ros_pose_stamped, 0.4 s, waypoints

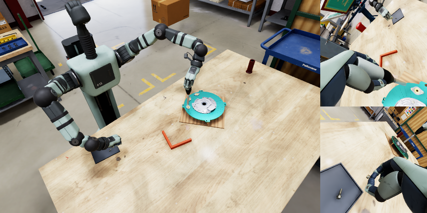R 457 -163 52, -9 11 -99, -3 99 11, 0, tips 15 34 90, 16 45 91, 5 37 56, -8 35 50. L 546 316 247, -1 -4 -100, -32 95 -4, 27, tips 13 -19 105, 19 -59 105, 5 -59 106, -9 -37 47. Base. Camera 1124 -329 983, -56 41 -72, 65 75 -7
right_pose: {position: {x: 0.4573, y: -0.1628, z: 0.0521}, orientation: {x: 0.017, y: -0.997, z: -0.056, w: 0.047}}
right_gripper: {position: 0.0000}
right_thumb: {thumb_x: 0.0154, thumb_y: 0.0339, thumb_z: 0.0900}
right_index: {index_x: 0.0160, index_y: 0.0452, index_z: 0.0911}
right_middle: {middle_x: 0.0052, middle_y: 0.0368, middle_z: 0.0564}
right_ring: {ring_x: -0.0081, ring_y: 0.0347, ring_z: 0.0503}
left_pose: {position: {x: 0.5465, y: 0.3164, z: 0.2469}, orientation: {x: 0.161, y: -0.987, z: 0.019, w: 0.008}}
left_gripper: {position: 0.0270}
left_thumb: {thumb_x: 0.0127, thumb_y: -0.0194, thumb_z: 0.1047}
left_index: {index_x: 0.0195, index_y: -0.0593, index_z: 0.1050}
left_middle: {middle_x: 0.0048, middle_y: -0.0587, middle_z: 0.1056}
left_ring: {ring_x: -0.0085, ring_y: -0.0365, ring_z: 0.0467}
base: {forward: 0.0000, left: 0.0000, turn_left: 0.000}

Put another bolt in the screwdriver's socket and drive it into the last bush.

right_pose: {position: {x: 0.4694, y: -0.1182, z: 0.0814}, orientation: {x: -0.049, y: -0.979, z: -0.141, w: 0.135}}
right_gripper: {position: 0.0005}
right_thumb: {thumb_x: 0.0165, thumb_y: 0.0432, thumb_z: 0.0852}
right_index: {index_x: 0.0175, index_y: 0.0357, index_z: 0.0851}
right_middle: {middle_x: 0.0052, middle_y: 0.0368, middle_z: 0.0549}
right_ring: {ring_x: -0.0081, ring_y: 0.0355, ring_z: 0.0495}
left_pose: {position: {x: 0.5409, y: 0.2909, z: 0.2787}, orientation: {x: 0.165, y: -0.986, z: 0.031, w: 0.004}}
left_gripper: {position: 0.0117}
left_thumb: {thumb_x: 0.0143, thumb_y: -0.0483, thumb_z: 0.0940}
left_index: {index_x: 0.0175, index_y: -0.0443, index_z: 0.1000}
left_middle: {middle_x: 0.0044, middle_y: -0.0429, middle_z: 0.0996}
left_ring: {ring_x: -0.0085, ring_y: -0.0362, ring_z: 0.0469}
base: {forward: 0.0000, left: 0.0001, turn_left: 0.000}
